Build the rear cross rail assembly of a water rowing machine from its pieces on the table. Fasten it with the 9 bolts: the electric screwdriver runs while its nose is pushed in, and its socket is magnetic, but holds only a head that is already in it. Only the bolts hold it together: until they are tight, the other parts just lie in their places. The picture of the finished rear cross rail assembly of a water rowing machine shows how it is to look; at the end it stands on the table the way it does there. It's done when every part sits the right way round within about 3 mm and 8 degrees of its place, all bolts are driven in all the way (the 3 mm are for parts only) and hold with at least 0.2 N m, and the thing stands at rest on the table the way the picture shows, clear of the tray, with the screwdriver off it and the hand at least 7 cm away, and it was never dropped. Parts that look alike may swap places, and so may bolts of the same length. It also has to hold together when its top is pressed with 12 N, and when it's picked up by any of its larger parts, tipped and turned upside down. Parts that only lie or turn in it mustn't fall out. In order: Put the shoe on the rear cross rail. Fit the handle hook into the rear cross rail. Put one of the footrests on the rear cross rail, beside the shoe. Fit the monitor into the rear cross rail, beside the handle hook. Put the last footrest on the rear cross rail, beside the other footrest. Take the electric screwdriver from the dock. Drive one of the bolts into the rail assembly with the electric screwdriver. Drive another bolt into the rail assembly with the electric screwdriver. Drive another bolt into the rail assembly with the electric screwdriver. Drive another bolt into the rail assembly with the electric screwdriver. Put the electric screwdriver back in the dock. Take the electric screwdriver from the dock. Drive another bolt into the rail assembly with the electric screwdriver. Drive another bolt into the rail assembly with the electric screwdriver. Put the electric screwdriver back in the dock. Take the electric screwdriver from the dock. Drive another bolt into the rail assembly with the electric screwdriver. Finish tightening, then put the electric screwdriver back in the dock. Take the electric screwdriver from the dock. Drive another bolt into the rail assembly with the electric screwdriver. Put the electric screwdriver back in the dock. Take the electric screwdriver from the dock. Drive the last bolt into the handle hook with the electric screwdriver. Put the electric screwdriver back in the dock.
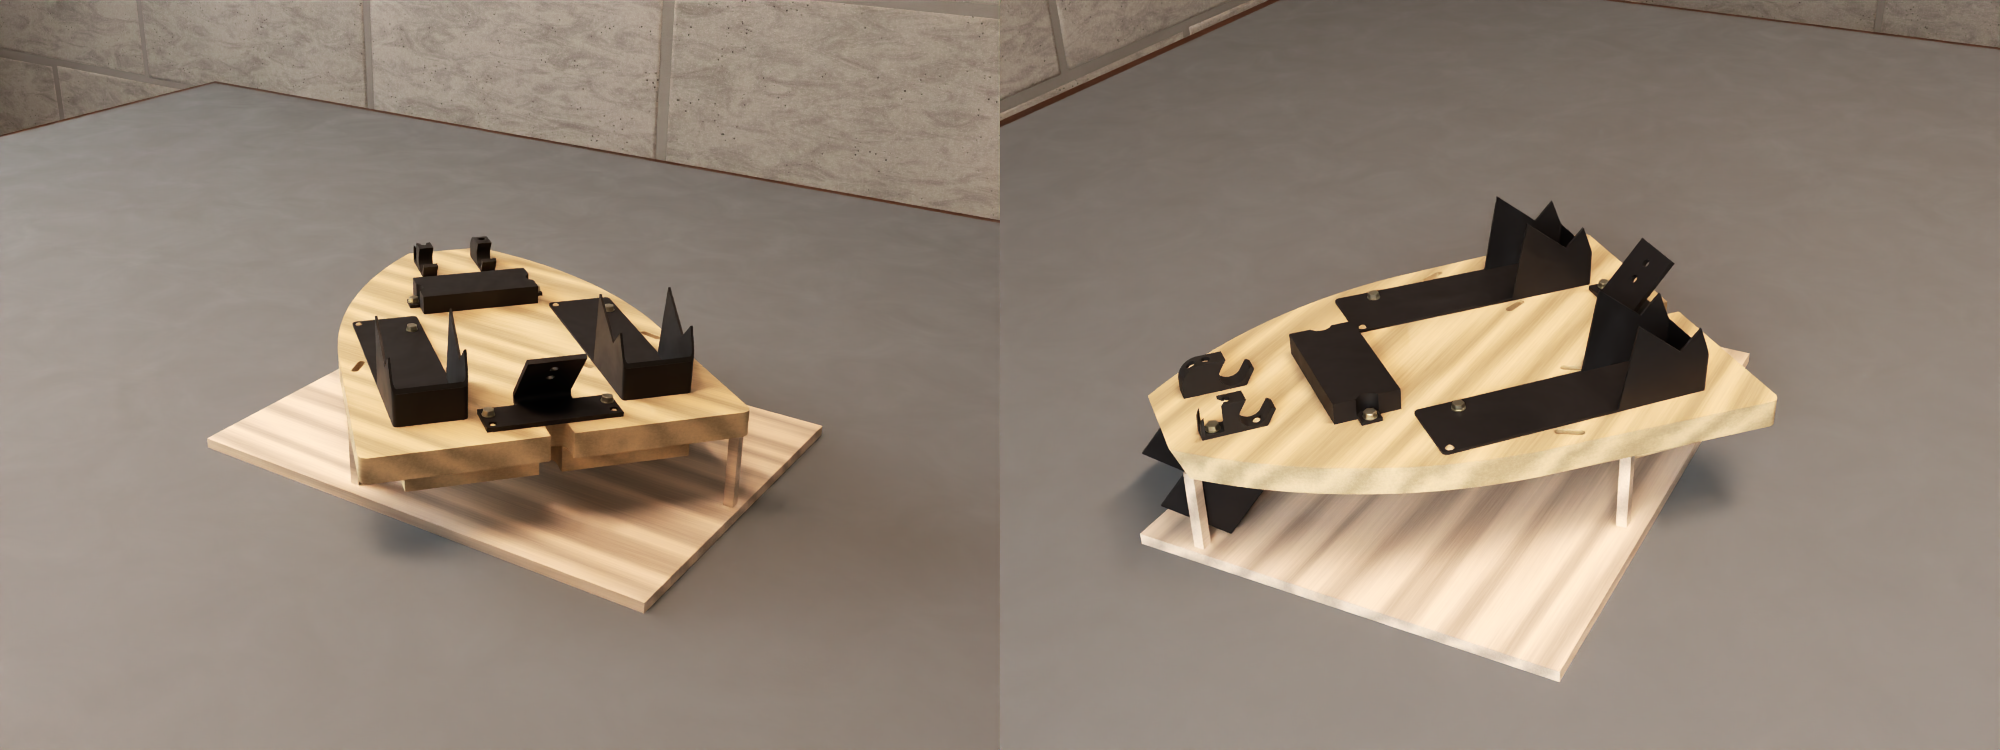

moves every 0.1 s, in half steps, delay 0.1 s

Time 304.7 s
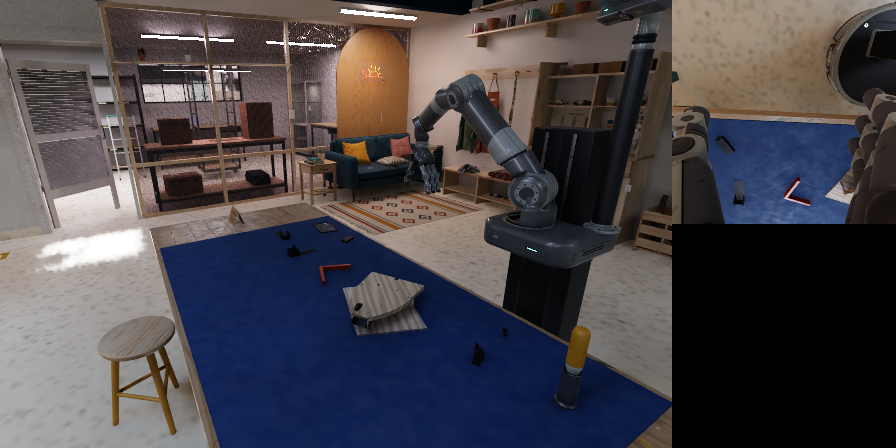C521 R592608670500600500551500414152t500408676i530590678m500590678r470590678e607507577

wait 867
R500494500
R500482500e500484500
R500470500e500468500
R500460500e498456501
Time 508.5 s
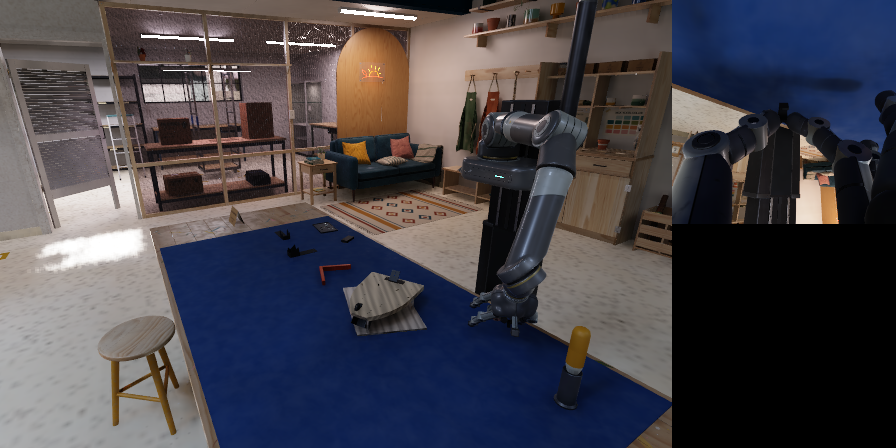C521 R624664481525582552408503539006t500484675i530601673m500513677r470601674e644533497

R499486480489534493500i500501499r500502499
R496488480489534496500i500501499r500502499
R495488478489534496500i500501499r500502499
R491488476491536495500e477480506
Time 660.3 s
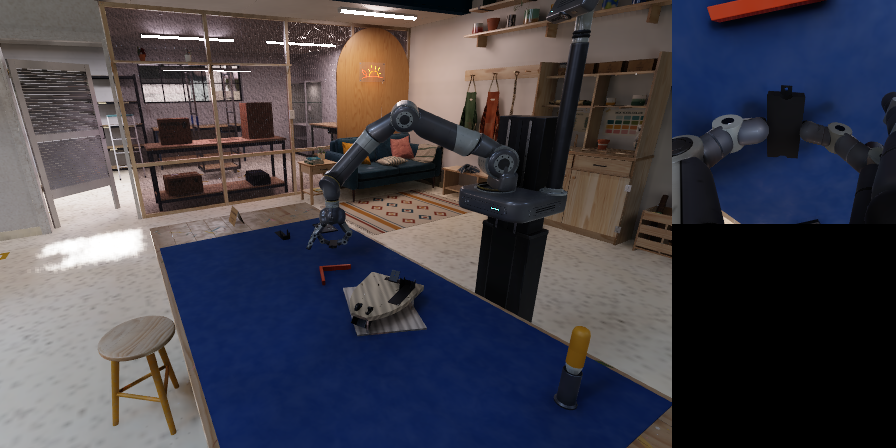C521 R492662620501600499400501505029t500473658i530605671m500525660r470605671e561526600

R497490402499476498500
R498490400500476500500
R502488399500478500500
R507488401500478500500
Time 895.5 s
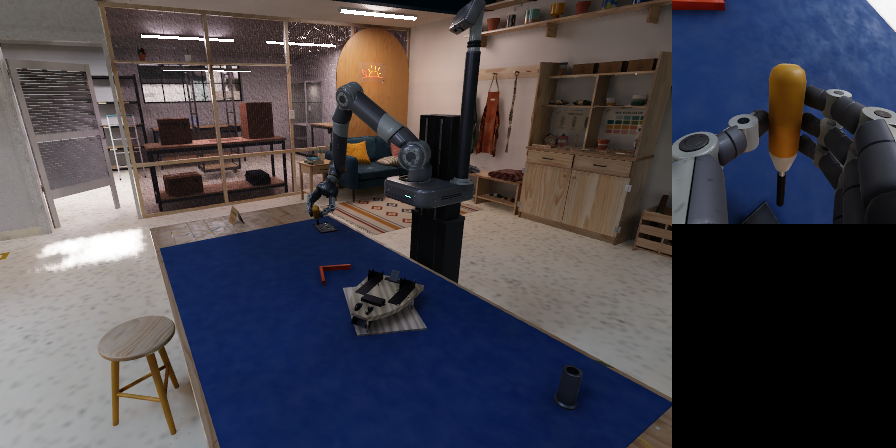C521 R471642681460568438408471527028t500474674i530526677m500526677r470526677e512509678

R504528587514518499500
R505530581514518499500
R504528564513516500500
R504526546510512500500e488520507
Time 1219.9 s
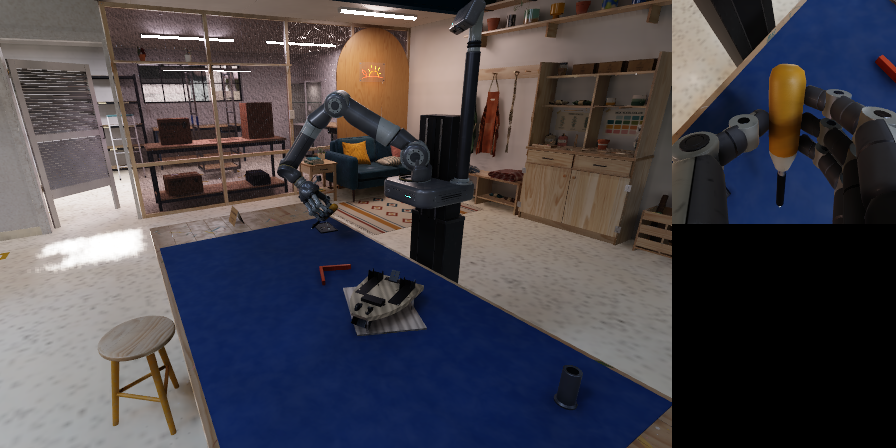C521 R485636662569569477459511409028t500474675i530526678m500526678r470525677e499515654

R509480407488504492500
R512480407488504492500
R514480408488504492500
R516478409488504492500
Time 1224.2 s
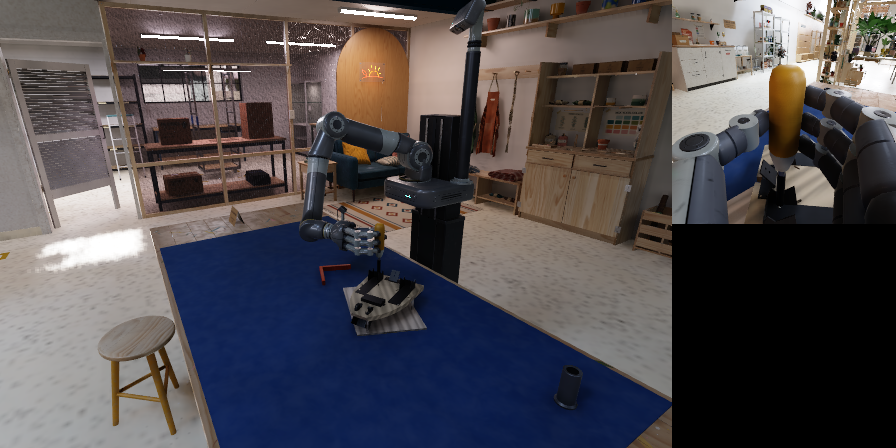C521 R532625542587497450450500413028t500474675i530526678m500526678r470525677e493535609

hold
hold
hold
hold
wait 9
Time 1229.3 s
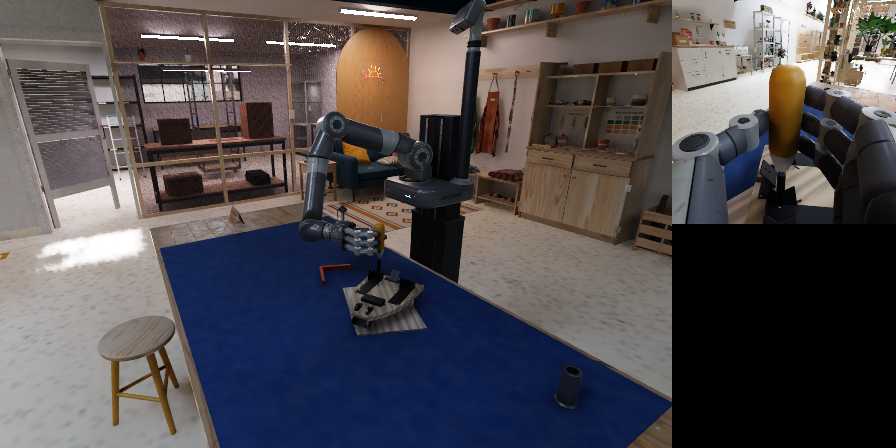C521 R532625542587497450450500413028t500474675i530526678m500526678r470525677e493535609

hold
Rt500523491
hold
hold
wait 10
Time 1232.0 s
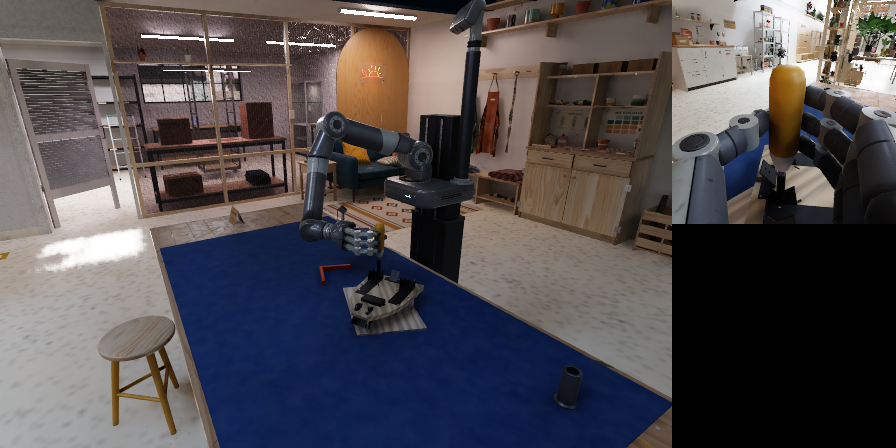C521 R532625542587497450450500413028t500474675i530526678m500526678r470525677e493535609

hold
hold
hold
hold
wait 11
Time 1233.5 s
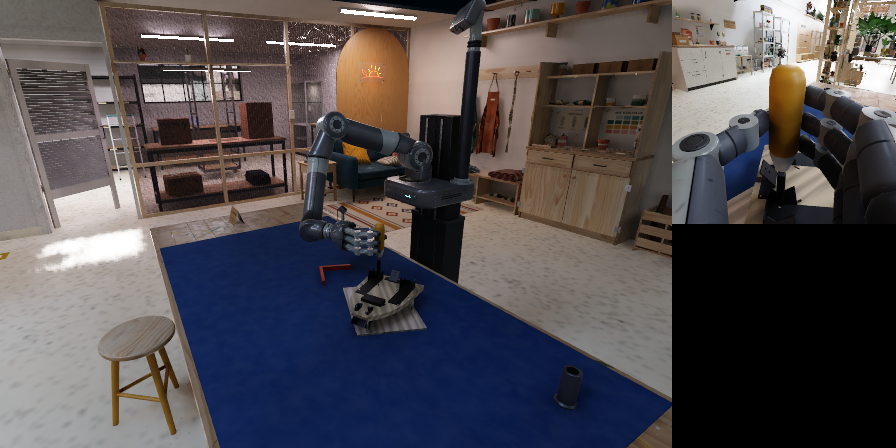C521 R532625542587497450450500413028t500474675i530526678m500526678r470525677e493535609

hold
hold
hold
hold
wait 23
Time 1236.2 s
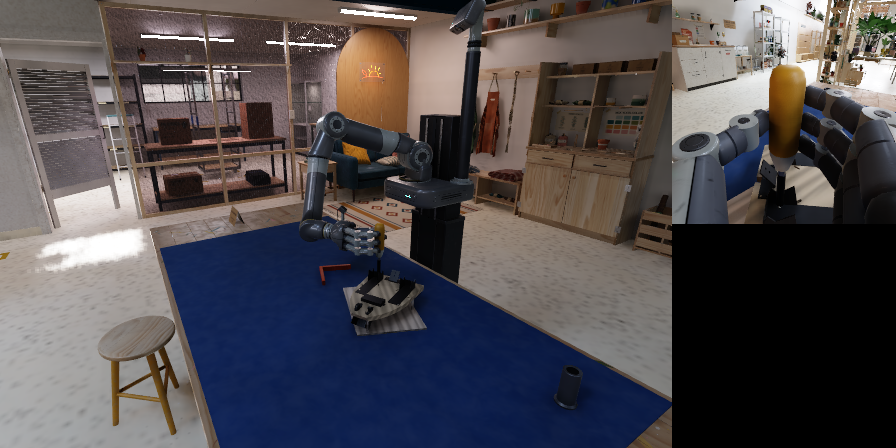C521 R532625542587497450450500413028t500474675i530526678m500526678r470525677e493535609

hold
hold
hold
R501500502
R501502502497500500500
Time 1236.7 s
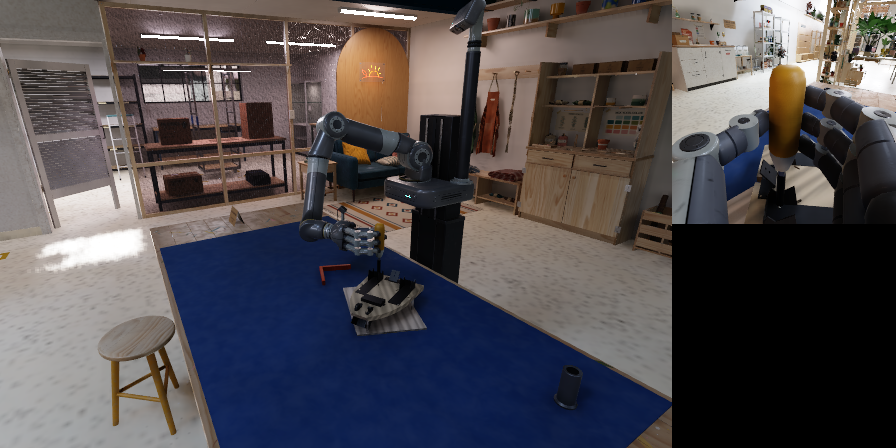C521 R532625542587497450450500413028t500474675i530526678m500526678r470525677e493535609

R501504502
R501504502499498498500
R503504500
R503504500500500500500
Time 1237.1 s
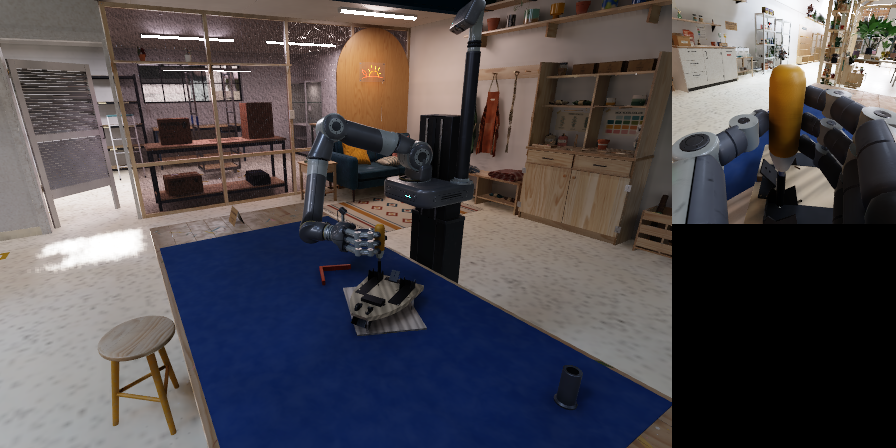C521 R533626542587496451451499413028t500474675i530526678m500526678r470525677e492537609

R503502500
R502502499
R502502499r500488496
hold
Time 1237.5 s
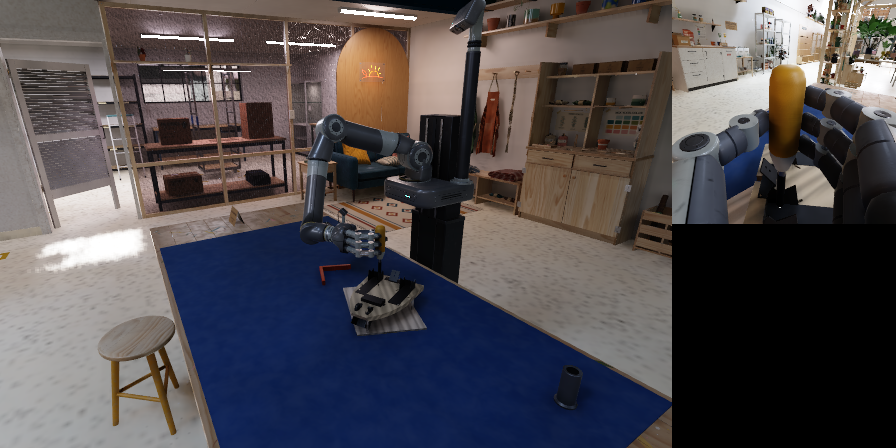C521 R533627542587496451451499413028t500474675i530526678m500526678r470525677e492537609

hold
Rm500488496
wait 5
R500500500
R500502500
R500504500
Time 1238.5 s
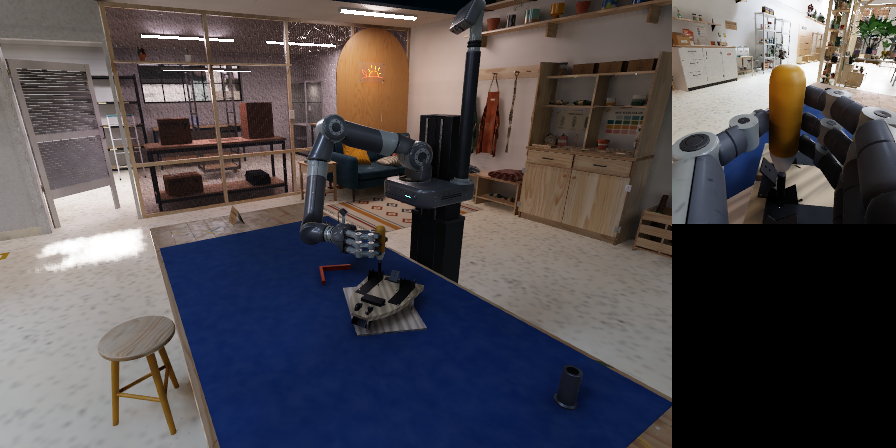C521 R533627542587496451451499413028t500474675i530526678m500526678r470525677e492538609

R500506500
R501506502
R501506502
hold
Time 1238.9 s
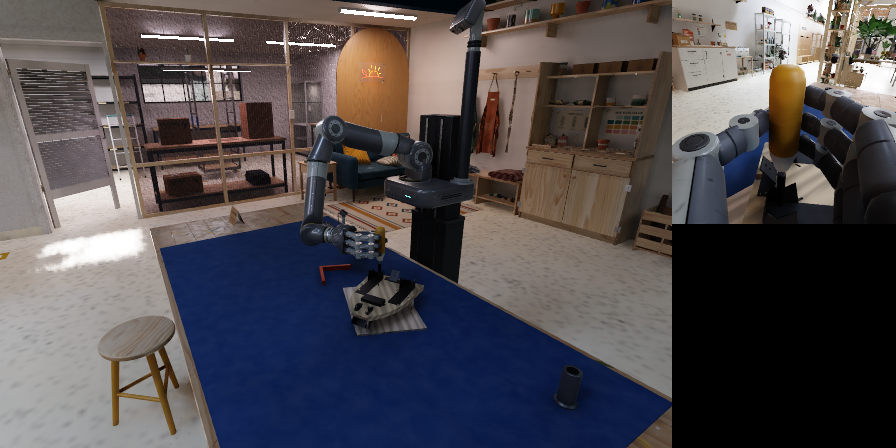C521 R533628542587496451451499413028t500474675i530526678m500526678r470525677e492539609

R500506500
hold
hold
R503506500
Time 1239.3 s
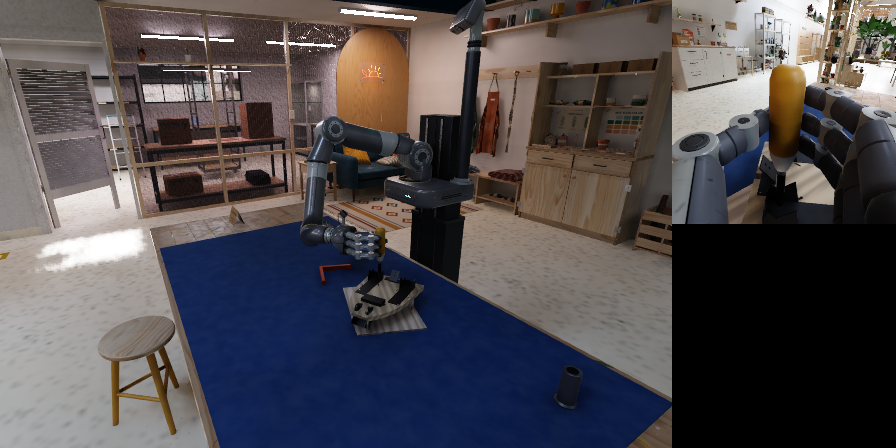C521 R533628542587496451451499413028t500474675i530526678m500526678r470525677e492539609

hold
R501506502t500523490
hold
R498506501
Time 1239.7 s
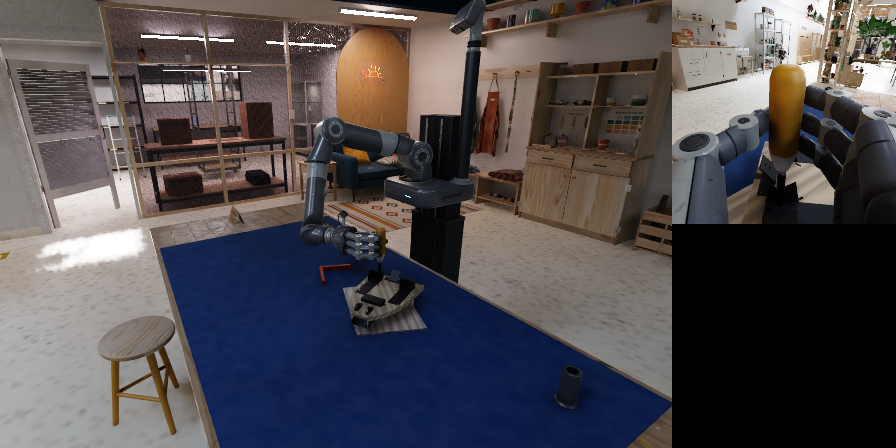C521 R533629542587496451451499413028t500474674i530526678m500526677r470525677e492539609

hold
hold
hold
hold
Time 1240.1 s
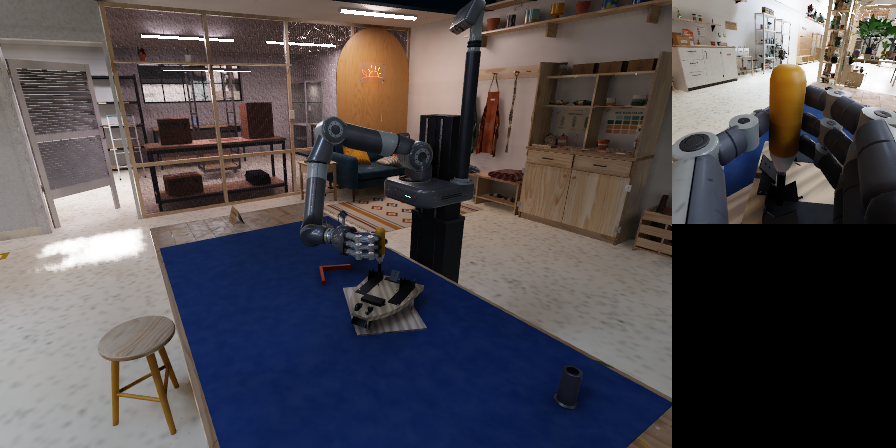C521 R533629542587496451451499413028t500475674i530526678m500526678r470525677e492540609

Re469530572
hold
Ri500487496
Rt500522491
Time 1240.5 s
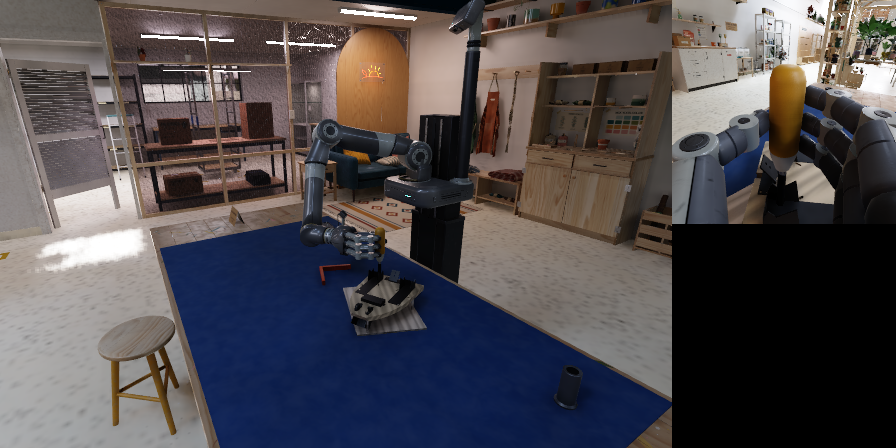C521 R533629542587496451451499413028t500475674i530526678m500526678r470526677e488543618

Rr500487496
R500506503
hold
hold
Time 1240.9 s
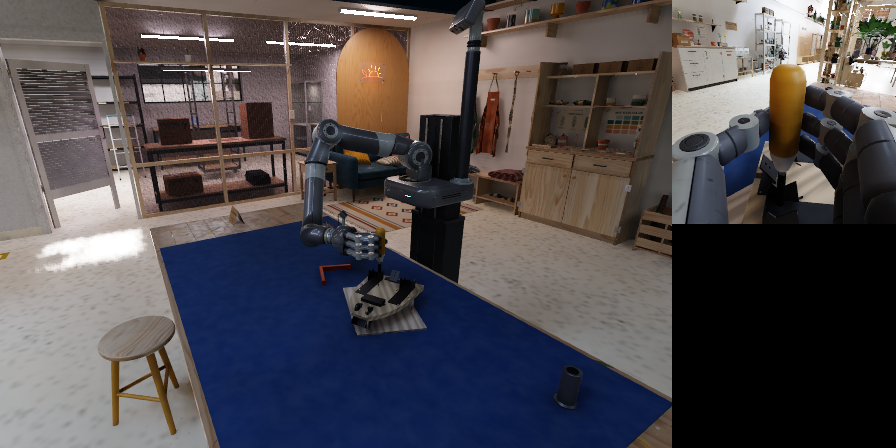C521 R533629542587496451451499413028t500475674i530526678m500526678r470526677e488543618

R498508501
hold
hold
hold
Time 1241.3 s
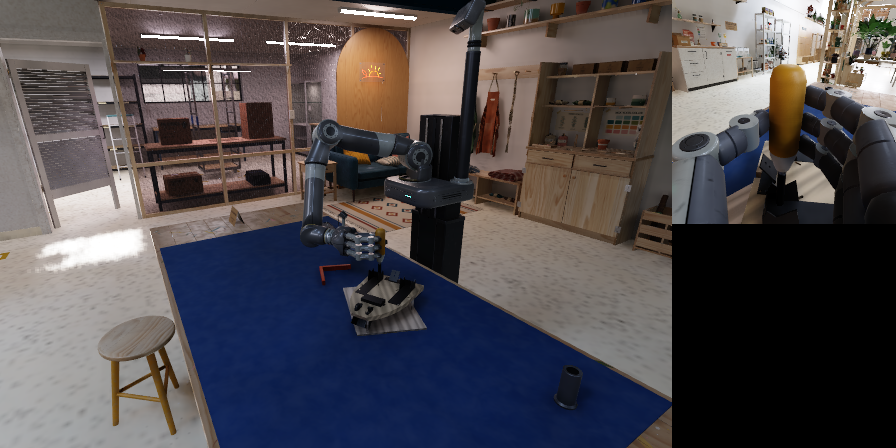C521 R533629542587496451451499413028t500475674i530526678m500526678r470526677e488543618

hold
R501508502
hold
hold
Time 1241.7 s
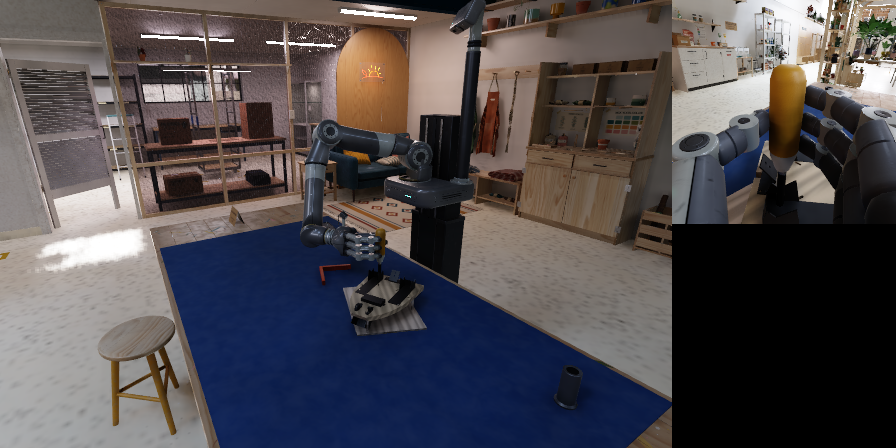C521 R533629542587496451451499413028t500475674i530526678m500526678r470526677e488543618

R498506501
hold
hold
hold
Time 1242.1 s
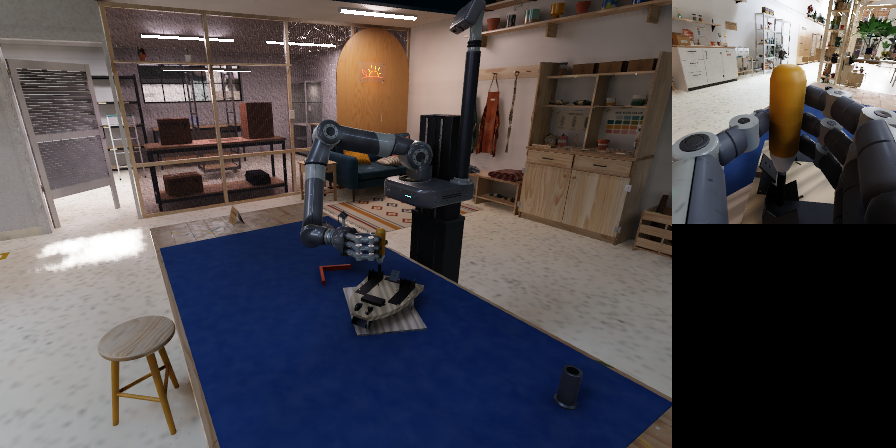C521 R533630542587496451451499413028t500475674i530526678m500526678r470526677e488543618

R498508501
hold
hold
hold
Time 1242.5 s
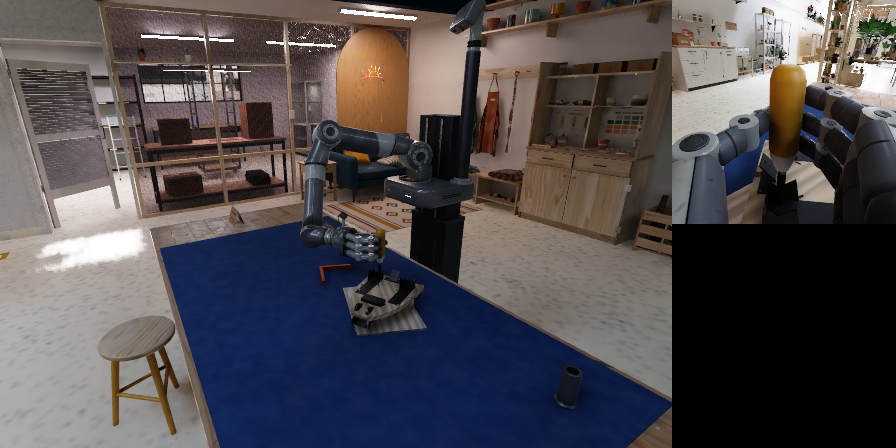C521 R533630542587496451451499413028t500475674i530526678m500526678r470526677e488544618

hold
R500508500
Rt500520492i500484494m500485495
Ri500485495m500486496
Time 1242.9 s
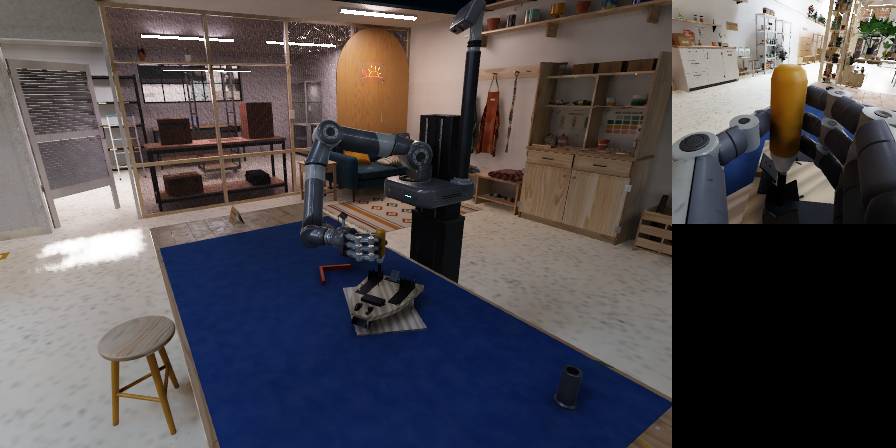C521 R533630542587496451451499413028t500475674i530527678m500527678r470526678e488544617

Rm500487496
hold
hold
Re473548587
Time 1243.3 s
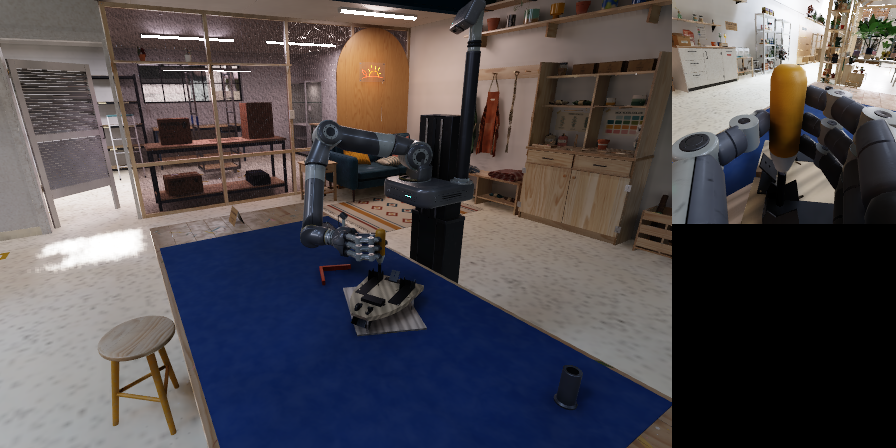C521 R533630542587496451451499413028t500475674i530527678m500526678r470526677e488544617

hold
hold
hold
hold
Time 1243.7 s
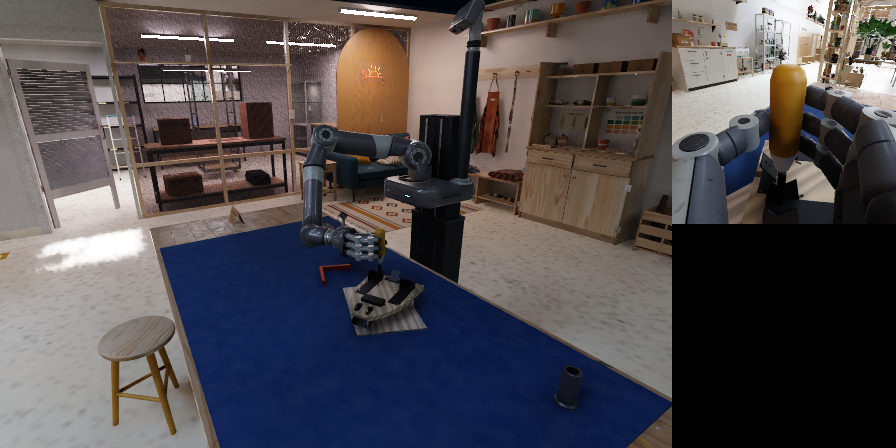C521 R533630542587496451451499413028t500475674i530527678m500526678r470526677e485549628

R497504503500496500500
R498500501500490500500
R500498497
R500496500498496501500
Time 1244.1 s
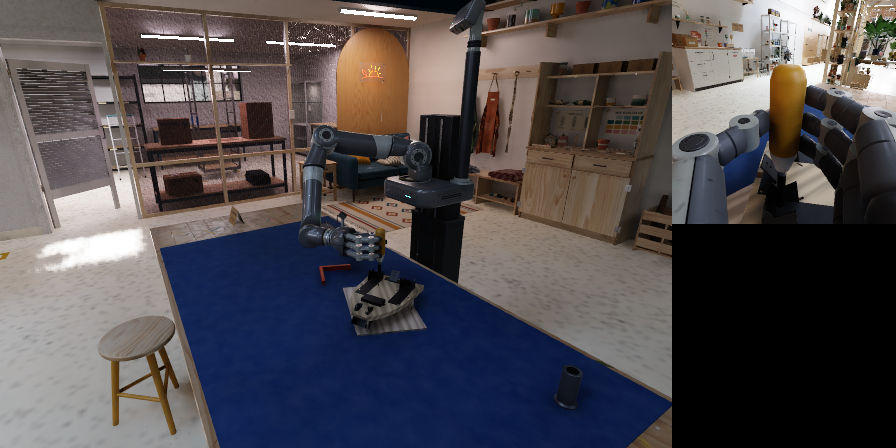C521 R533629542589496455455499411028t500475674i530527678m500526678r470526677e485549627

R497492503
R497484500500500500500
R500476500
R500478503
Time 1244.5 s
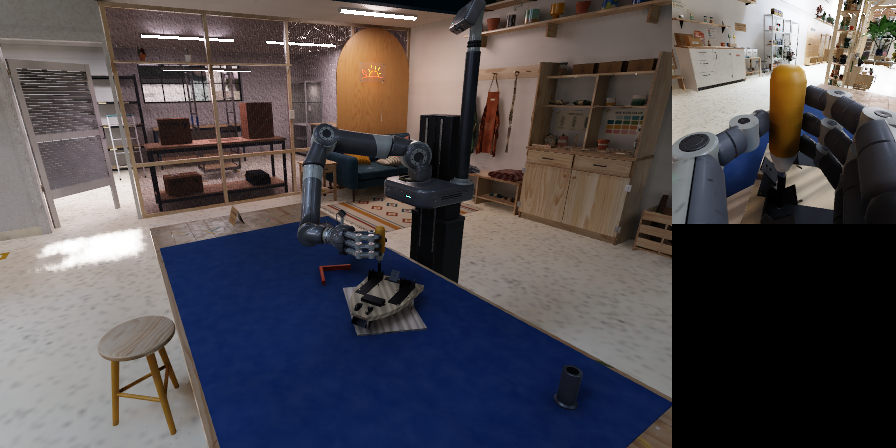C521 R533627542590496456456499410028t500475674i530527678m500526678r470526677e485548627

R497484503
R498488501500500500500
hold
hold
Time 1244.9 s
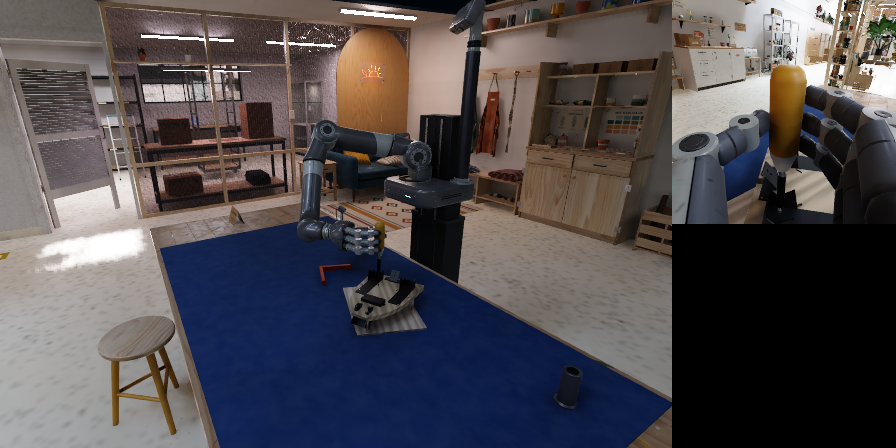C521 R533623542589496455455499410028t500475674i530527678m500526678r470526677e486545628

hold
hold
Rt500521492
hold
hold
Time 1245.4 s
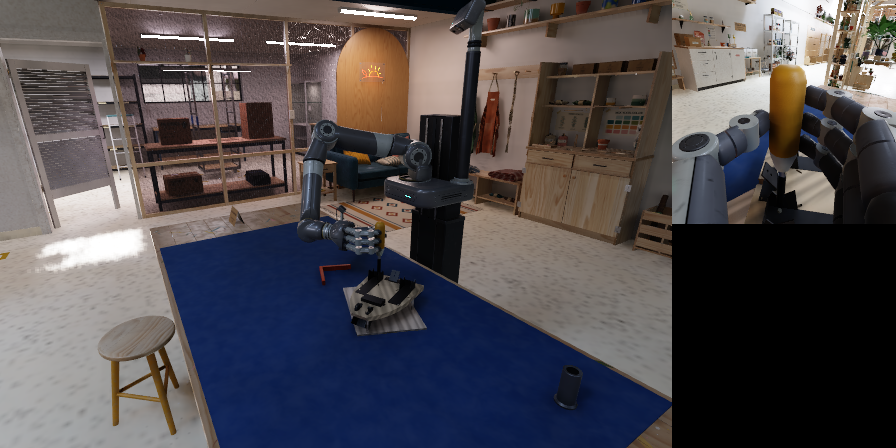C521 R533624542589496456455499410028t500475674i530526678m500526678r470526677e486545628

hold
hold
hold
hold
hold
hold
hold
hold
hold
hold
hold
hold
hold
hold
hold
hold
hold
hold
hold
hold
hold
hold
hold
hold
hold
hold
hold
hold
hold
hold
hold
hold
hold
hold
hold
hold
hold
Rm500487496
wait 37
Rr500488497
hold
hold
Rr500487496
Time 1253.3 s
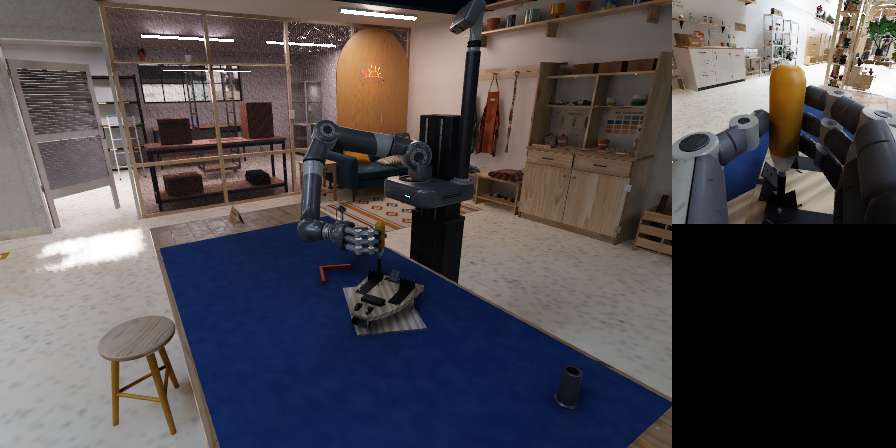C521 R533624542589496456455499410028t500475674i530526678m500526678r470526678e486545628

hold
hold
hold
hold
hold
hold
hold
hold
hold
hold
hold
hold
hold
hold
hold
hold
hold
hold
hold
hold
hold
hold
hold
hold
Rt500521492
hold
hold
hold
hold
hold
hold
hold
hold
hold
hold
hold
hold
hold
hold
hold
hold
hold
hold
hold
hold
hold
hold
hold
hold
hold
hold
hold
hold
hold
hold
hold
hold
hold
hold
hold
Ri500485495
hold
hold
hold
hold
hold
hold
hold
hold
hold
hold
hold
hold
hold
hold
hold
hold
hold
Ri500486496
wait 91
Rr500486496
hold
hold
Rr500487496
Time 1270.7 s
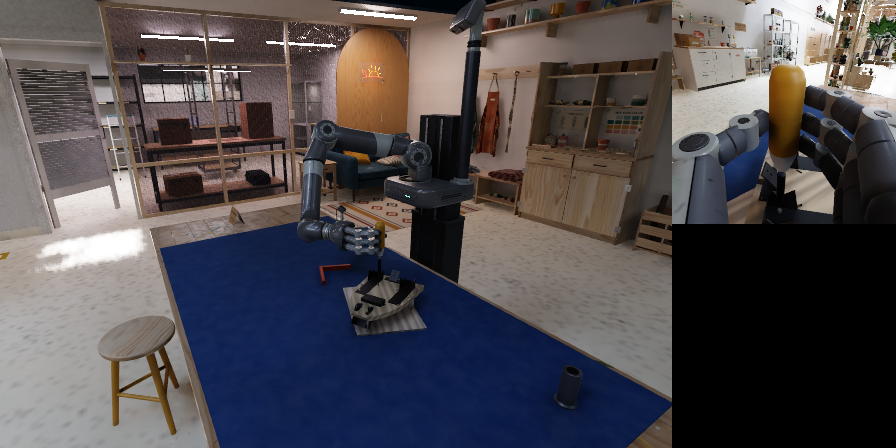C521 R533624542589496456455499410028t500474674i530526677m500526678r470526678e486545628

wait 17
R500492500
R500486500
R495474507500502503500
R487462513499504506500
R472460529499506508500
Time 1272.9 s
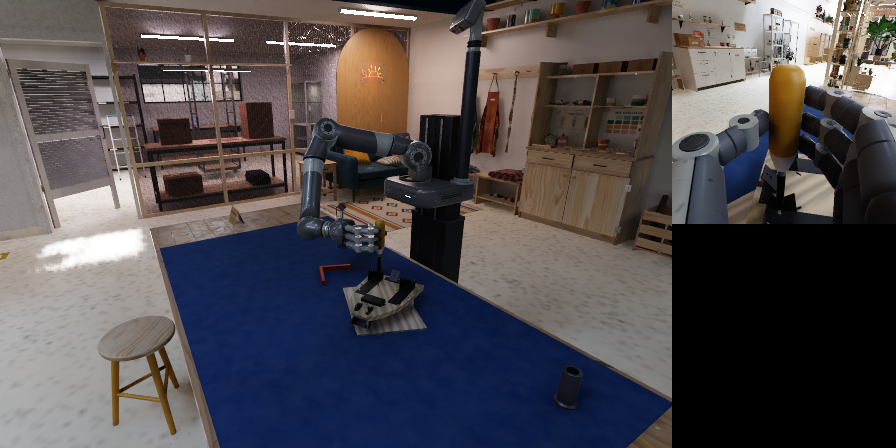C521 R532619543589498454454498411028t500474674i530526677m500526678r470526678e487539631

R455468543497508513500
R442482558497510518500
R436494571497512521500
R437502575498512520500
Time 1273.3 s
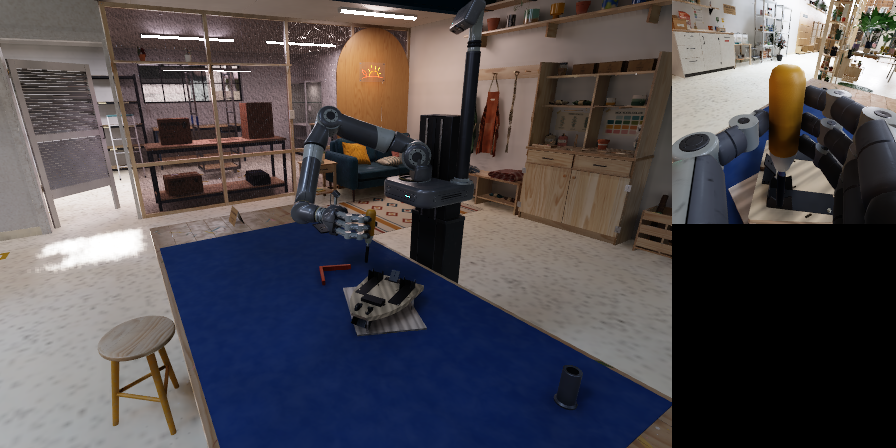C521 R523614551586506449450492414028t500474674i530526677m500526678r470526678e489530639

R436506576499510521500e518468550
R439510577499510521500t500521492
R444514580501510520500
R449516583500508518500
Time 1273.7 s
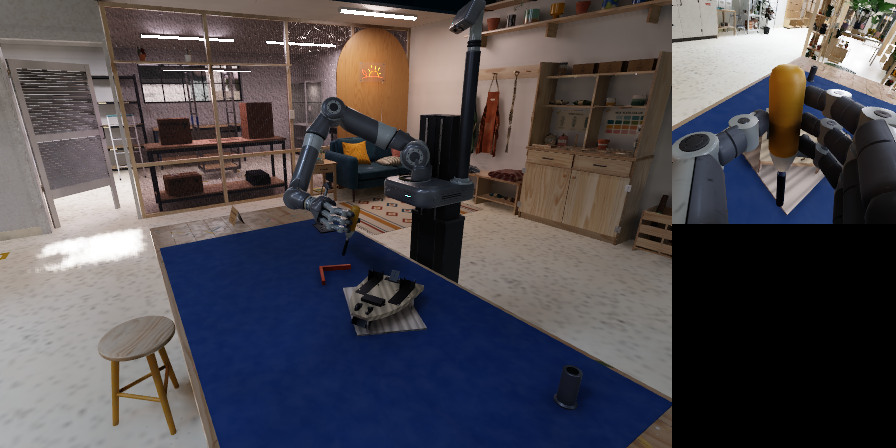C521 R508616568579519441444483419028t500474674i530526677m500526678r470526678e494523652

R455516587501506520500i500487496
R459518588502506519500
R462516589504508517500
R466518591504506517500
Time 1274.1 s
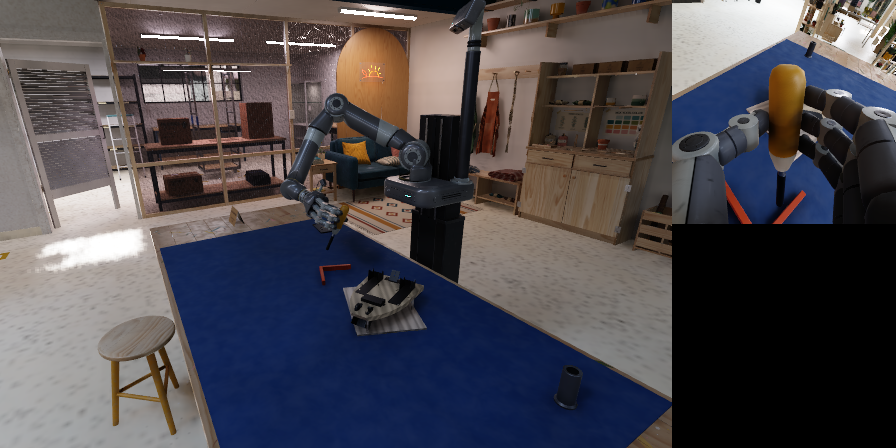C521 R496621590570532436442474423028t500474675i530526677m500526677r470526678e499519666

R470518592504506517500
R474516594503506516500
R480516595504504515500
R484518594506504516500e523488528
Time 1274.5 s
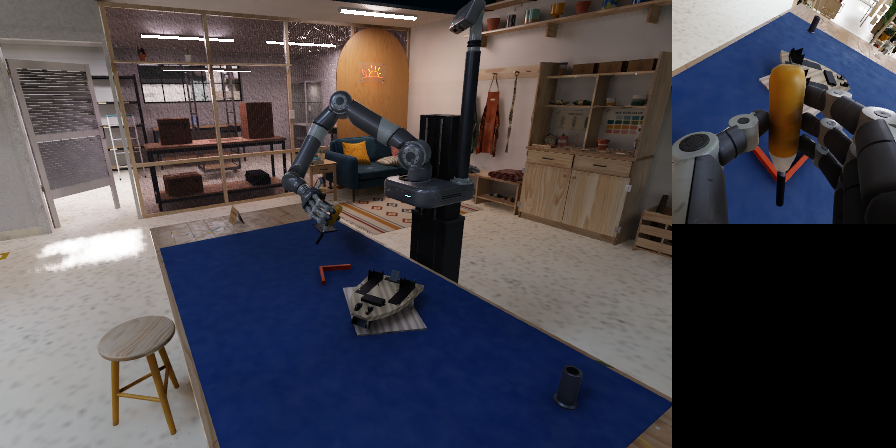C521 R490625611562542434441468425028t500474675i530526677m500526677r470525678e505516676

R490518594507504515500
R494516596507504515500
R495516598507502515500
R498518595507502512500
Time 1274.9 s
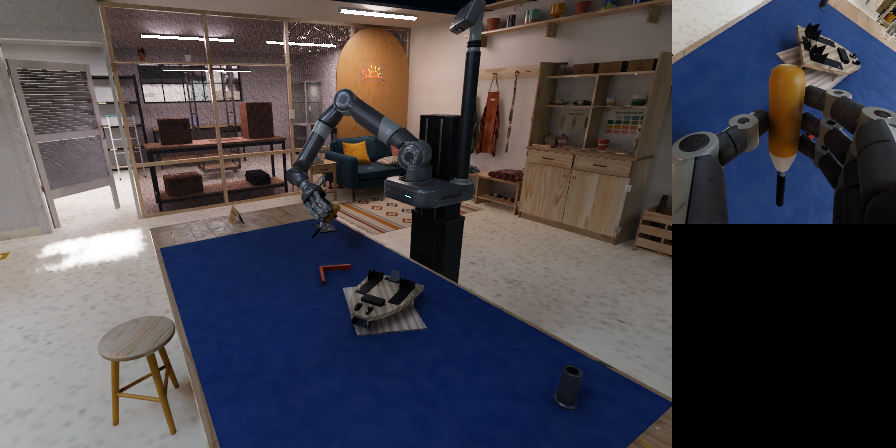C521 R487629630555551434443466426028t500474675i530526677m500525677r470525678e509514681

R502520594507502512500
R507518596507502512500
R511516595509502511500
R515516594509502511500
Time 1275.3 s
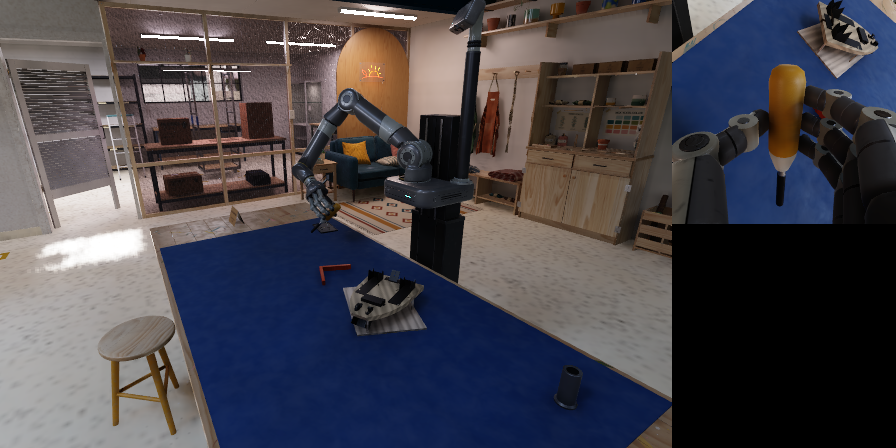C521 R488634652548559435444464425028t500474675i530526677m500525677r470525678e514514688

R520520593508502509500
R524522595508502509500
R524522592508502509500
R528522591509500508500
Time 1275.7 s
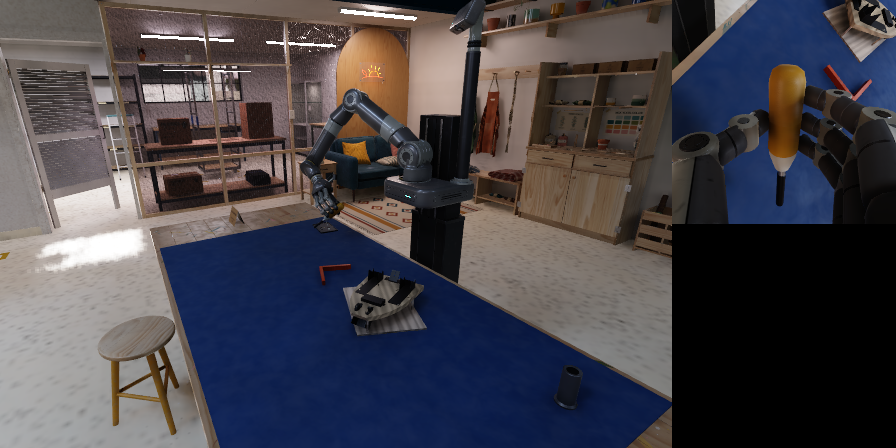C521 R492639676542567439446464424028t500474675i530526677m500525677r470525678e521514697

R533526587509500508500
R536530584508500506500
R537530579508500506500
R531534565508500504500
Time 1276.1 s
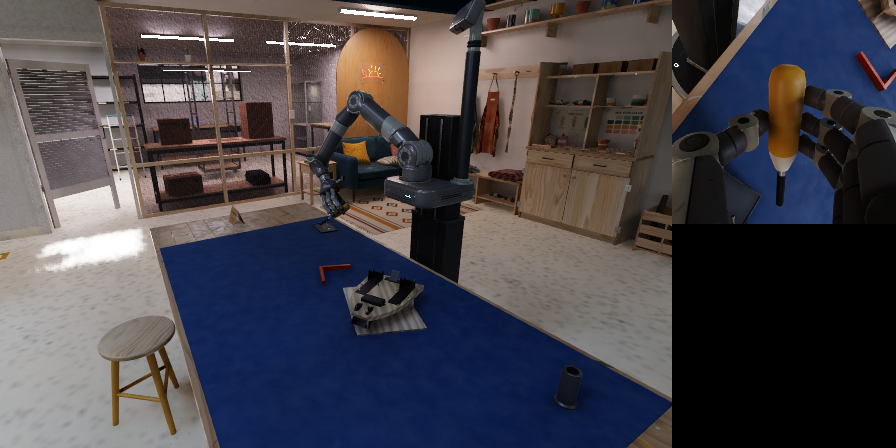C521 R499645693538572442447465423028t500474675i530526677m500525677r470525678e525516702

R521534545507500502500
R513530525504500502500
R507522512
R503514503501500502500
